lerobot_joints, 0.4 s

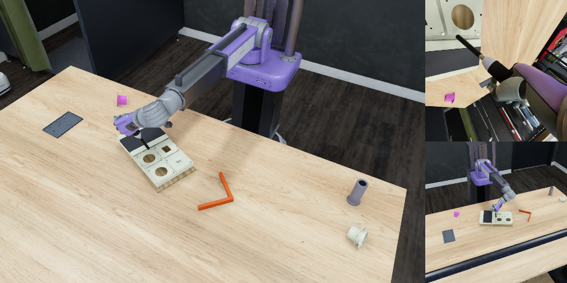R joints 1 94 264 -56 -95 -27, 747 -192 198, -60 -76 -24, 70 -35 -62, 0, tips 36 65 102, 19 31 73, 5 29 74, -8 26 70, -18 29 65. Torso joints 530. Base. Camera 1429 524 1021, -63 -33 -71, -47 88 1
{"j1.pos": 0.6, "j2.pos": 94.4, "j3.pos": 263.8, "j4.pos": -55.8, "j5.pos": -94.8, "j6.pos": -26.6, "grip.pos": 0, "thumb_x.pos": 36.1, "thumb_y.pos": 65.5, "thumb_z.pos": 101.6, "index_x.pos": 19.1, "index_y.pos": 31.5, "index_z.pos": 73.5, "middle_x.pos": 5.2, "middle_y.pos": 28.6, "middle_z.pos": 74.4, "ring_x.pos": -7.6, "ring_y.pos": 25.8, "ring_z.pos": 69.7, "little_x.pos": -18.3, "little_y.pos": 29.1, "little_z.pos": 64.5, "t1.pos": 530.0, "forward.pos": 0.0, "left.pos": 0.0, "turn_left.pos": 0.0}

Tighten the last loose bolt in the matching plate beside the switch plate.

{"j1.pos": 3.1, "j2.pos": 95.2, "j3.pos": 262.3, "j4.pos": -52.8, "j5.pos": -87.8, "j6.pos": -18.8, "grip.pos": 0, "thumb_x.pos": 34.7, "thumb_y.pos": 68.6, "thumb_z.pos": 99.9, "index_x.pos": 20.0, "index_y.pos": 31.9, "index_z.pos": 57.0, "middle_x.pos": 5.2, "middle_y.pos": 28.5, "middle_z.pos": 74.2, "ring_x.pos": -7.9, "ring_y.pos": 25.7, "ring_z.pos": 68.5, "little_x.pos": -15.3, "little_y.pos": 30.0, "little_z.pos": 62.2, "t1.pos": 530.1, "forward.pos": 0.0, "left.pos": 0.0, "turn_left.pos": 0.0}
